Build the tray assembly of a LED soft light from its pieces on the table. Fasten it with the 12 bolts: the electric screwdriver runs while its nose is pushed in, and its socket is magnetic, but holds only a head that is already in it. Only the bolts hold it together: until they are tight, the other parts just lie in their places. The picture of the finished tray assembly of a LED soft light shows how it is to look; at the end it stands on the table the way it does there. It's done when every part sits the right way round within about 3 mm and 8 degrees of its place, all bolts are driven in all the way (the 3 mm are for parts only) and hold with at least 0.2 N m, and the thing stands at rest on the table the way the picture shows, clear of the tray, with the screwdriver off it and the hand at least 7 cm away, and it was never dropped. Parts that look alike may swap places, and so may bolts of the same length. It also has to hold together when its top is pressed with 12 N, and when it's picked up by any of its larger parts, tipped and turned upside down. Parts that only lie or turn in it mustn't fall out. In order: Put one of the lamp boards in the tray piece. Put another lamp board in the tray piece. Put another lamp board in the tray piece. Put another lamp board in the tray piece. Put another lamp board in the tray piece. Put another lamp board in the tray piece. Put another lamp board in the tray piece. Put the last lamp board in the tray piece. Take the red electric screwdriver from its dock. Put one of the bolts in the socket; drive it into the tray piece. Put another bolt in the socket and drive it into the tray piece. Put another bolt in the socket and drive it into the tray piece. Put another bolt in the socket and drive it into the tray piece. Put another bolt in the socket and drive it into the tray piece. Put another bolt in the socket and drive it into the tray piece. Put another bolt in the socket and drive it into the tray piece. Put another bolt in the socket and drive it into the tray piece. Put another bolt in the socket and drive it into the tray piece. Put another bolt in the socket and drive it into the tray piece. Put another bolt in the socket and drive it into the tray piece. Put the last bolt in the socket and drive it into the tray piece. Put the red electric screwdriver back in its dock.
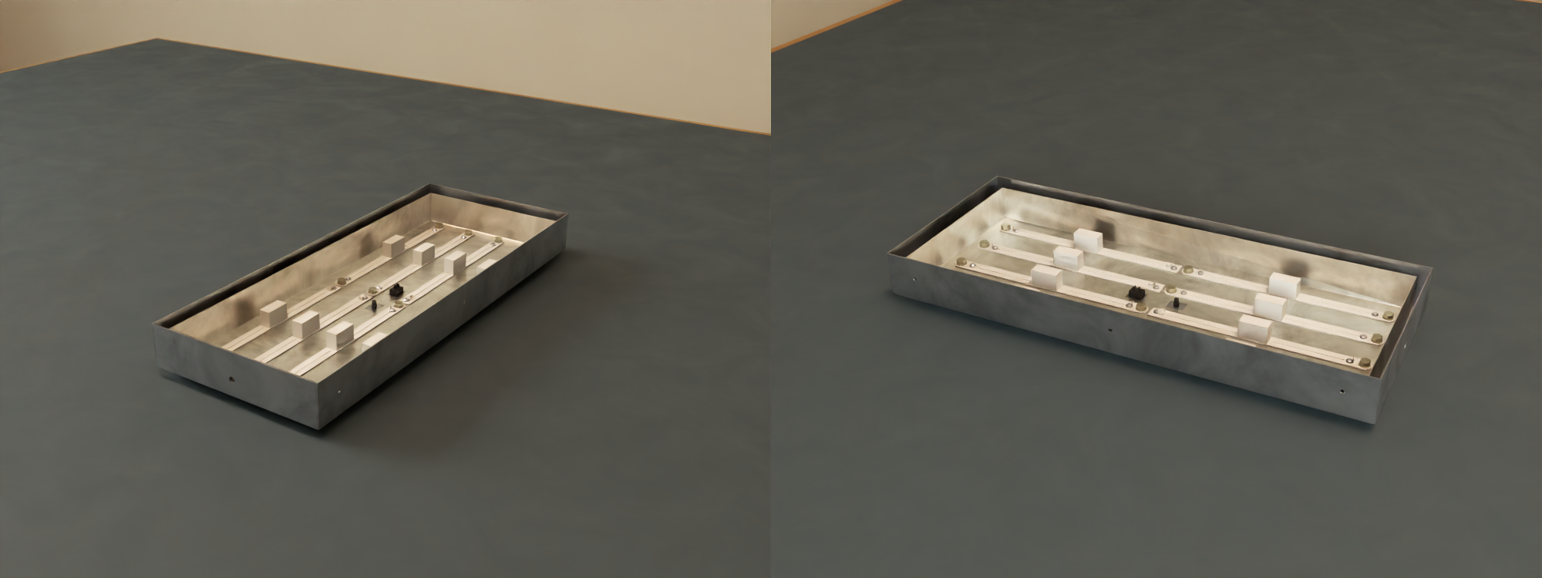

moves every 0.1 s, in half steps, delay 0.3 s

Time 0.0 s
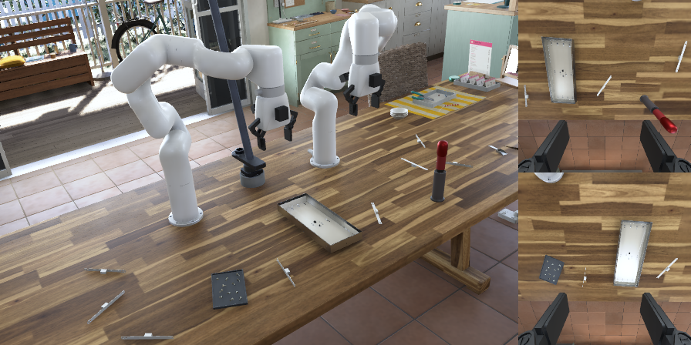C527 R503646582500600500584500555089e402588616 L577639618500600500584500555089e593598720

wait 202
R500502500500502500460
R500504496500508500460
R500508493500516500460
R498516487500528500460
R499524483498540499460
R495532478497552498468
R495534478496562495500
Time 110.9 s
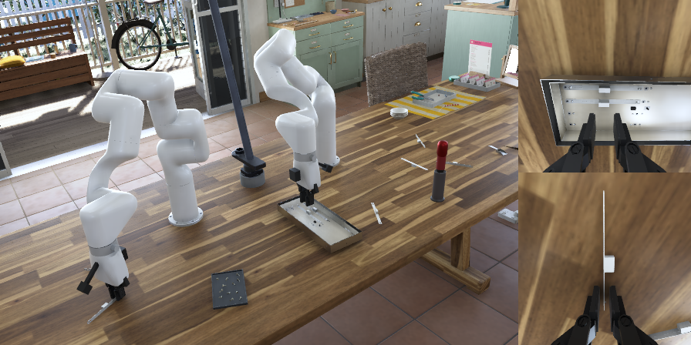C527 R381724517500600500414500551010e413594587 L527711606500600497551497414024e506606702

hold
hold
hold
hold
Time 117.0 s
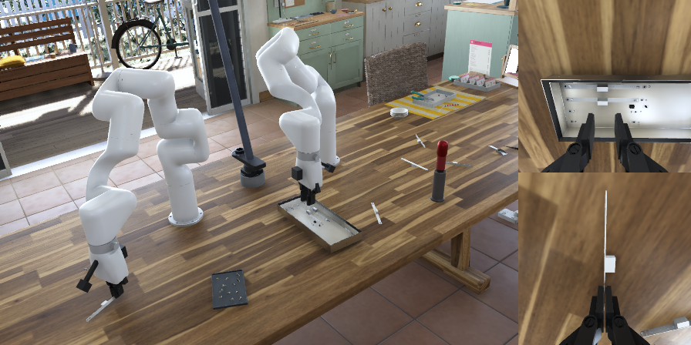C527 R382720517500600500414500550001e413592591 L529709604492600500549504413027e512602695

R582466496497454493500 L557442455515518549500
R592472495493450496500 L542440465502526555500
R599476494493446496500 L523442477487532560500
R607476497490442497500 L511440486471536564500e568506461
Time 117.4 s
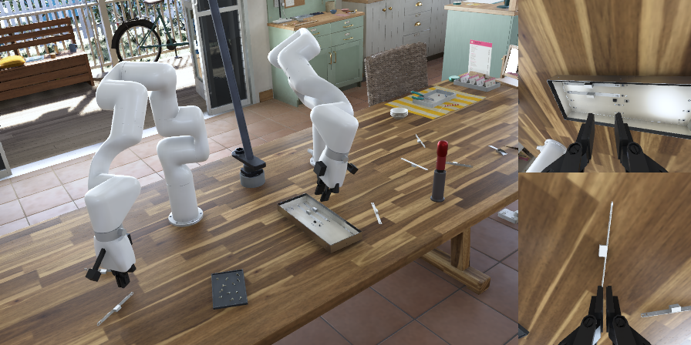C527 R393711516503600498405503531003e415589600 L542698594465592516535529411027e527603673

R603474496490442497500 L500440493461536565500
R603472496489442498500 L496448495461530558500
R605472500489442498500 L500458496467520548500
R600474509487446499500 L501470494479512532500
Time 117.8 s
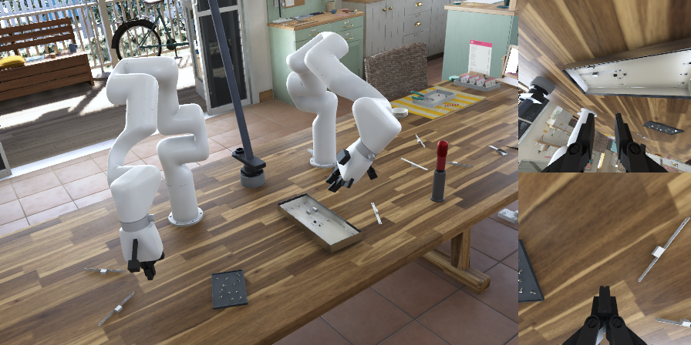C527 R414706515506600493401506491000e416588607 L546685589434573519499524403027e542604664

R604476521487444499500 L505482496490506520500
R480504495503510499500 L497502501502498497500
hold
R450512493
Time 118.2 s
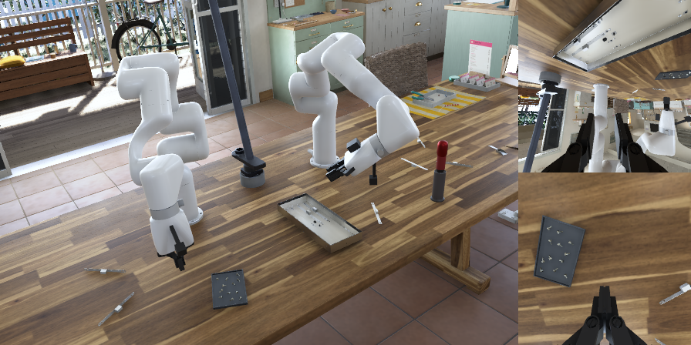C527 R437700517511599489414503449000e417587614 L547677588417554516481500402027e549605661

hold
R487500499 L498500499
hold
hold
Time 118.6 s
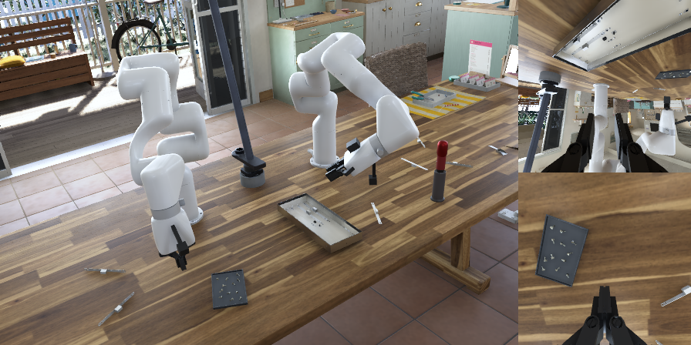C527 R432701515510599490410505456000e417587611 L547678589419556515483503401027e548604662

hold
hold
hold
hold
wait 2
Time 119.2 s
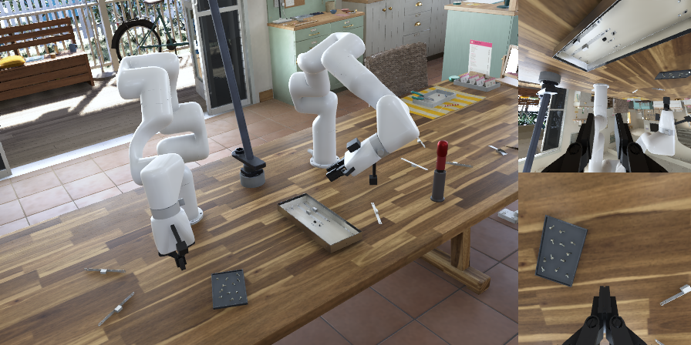C527 R431701515510599490410505457000e417587611 L546678589419556516483503402027e548604662

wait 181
R500500500500500500534
R494502499500504500500
R487502499502508501500
R472504497503518502500
R456502495504532505500
R437504497505546508500
R423504496504554509500
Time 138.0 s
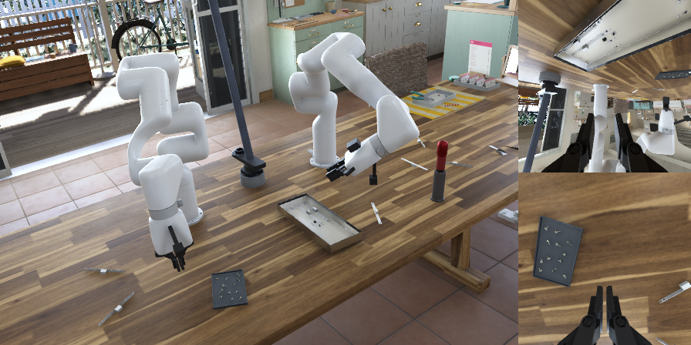C527 R428701515509599490407505464013e417587611 L546678589419556516483503402027e548604662

R409508492505560508500
R408510487506558506500
R405514483506552501500
R404520477507548497500
